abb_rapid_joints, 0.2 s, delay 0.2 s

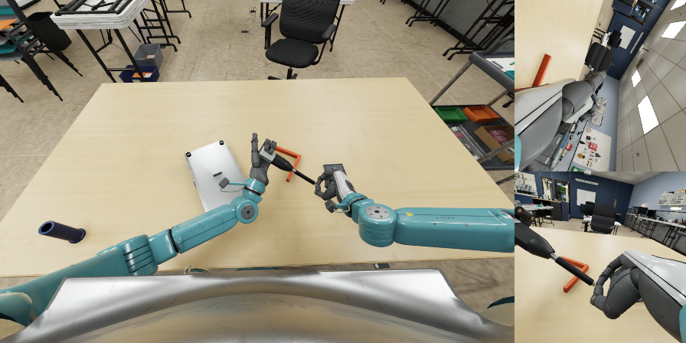R joints 51 64 -100 131 -22 -64 141, 400 -200 853, 35 46 -81, 89 -43 14, 0, tips 18 39 106, 20 51 108, 6 45 62. L joints 27 10 -67 82 72 43 106, 482 -60 989, 38 -47 80, -86 13 49, 0, tips 66 -94 80, 22 -43 78, 5 -40 76. Torso joints 327. Base. Head -1 58. Camera 131 -2 1368, 53 -1 -85, -2 -100 0
T_ROB_R: MoveAbsJ [51.3,63.8,-100.0,130.8,-22.4,-63.8,141.4], vmax, fine, tool0;
T_ROB_R: g_MoveTo 0.0;
T_ROB_R: Set_thumb [18.2,38.7,106.2];
T_ROB_R: Set_index [19.7,50.8,108.1];
T_ROB_R: Set_middle [6.5,45.1,62.4];
T_ROB_L: MoveAbsJ [27.1,10.2,-67.4,81.9,71.6,43.2,105.8], vmax, fine, tool0;
T_ROB_L: g_MoveTo 0.0;
T_ROB_L: Set_thumb [66.5,-94.4,80.1];
T_ROB_L: Set_index [21.5,-42.9,78.3];
T_ROB_L: Set_middle [4.6,-40.3,75.8];
Set_torso [326.6];
Set_base [0.0,0.0,0.0];
Set_head [-1.2,57.7];

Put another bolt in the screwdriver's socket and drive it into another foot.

T_ROB_R: MoveAbsJ [53.9,64.9,-99.5,130.9,-15.6,-59.3,138.7], vmax, fine, tool0;
T_ROB_R: Set_thumb [19.3,47.5,101.9];
T_ROB_R: Set_index [21.7,40.8,100.1];
T_ROB_R: Set_middle [6.5,44.4,63.0];
T_ROB_L: MoveAbsJ [27.0,10.2,-67.3,82.1,71.9,43.0,105.5], vmax, fine, tool0;
T_ROB_L: Set_thumb [64.5,-95.5,80.2];
T_ROB_L: Set_index [22.4,-43.7,72.8];
T_ROB_L: Set_middle [4.9,-42.1,70.2];
